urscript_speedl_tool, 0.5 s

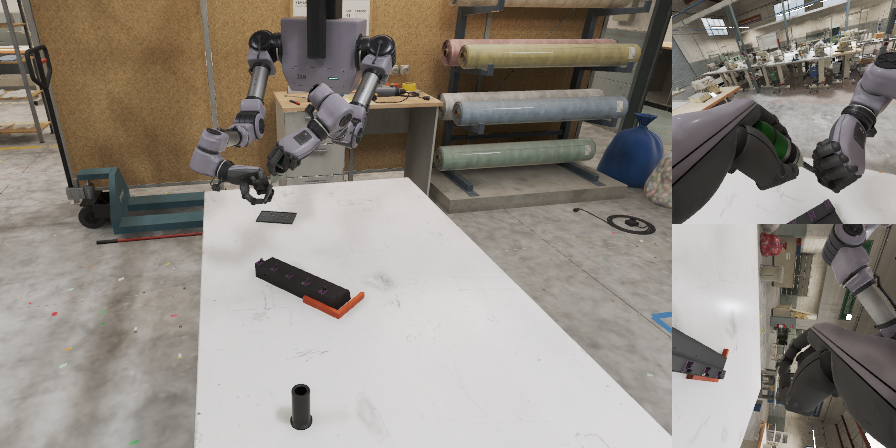R -196 560 1238, 49 53 -69, 86 -18 47, 0, tips 15 40 108, 21 51 110, 5 44 65, -12 43 57, -28 40 52. L -149 447 1221, -42 89 18, 65 15 74, 29, tips 15 -24 124, 22 -68 125, 5 -68 125, -12 -43 56, -28 -40 51. Base. Camera 831, 1 45 89, 100 -2 0

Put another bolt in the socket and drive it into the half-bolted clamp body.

speedl(in_tool([0.019, -0.009, 0.002, 0.00, 0.00, 0.00]), a=5) # right
rq_move(255) # right
set_thumb([0.000, -0.002, 0.001]) # right
set_index([0.000, 0.001, 0.002]) # right
set_middle([0.000, -0.002, 0.007]) # right
set_ring([0.000, -0.003, 0.007]) # right
set_little([0.000, -0.002, 0.004]) # right
speedl(in_tool([0.000, 0.000, 0.000, 0.00, 0.00, 0.00]), a=5) # left
rq_move(219) # left
set_thumb([0.000, 0.000, 0.000]) # left
set_index([0.000, 0.000, 0.000]) # left
set_middle([0.000, 0.000, 0.000]) # left
set_ring([0.000, 0.000, 0.000]) # left
set_little([0.000, 0.000, 0.000]) # left
set_base([0.000, 0.000, 0.000])
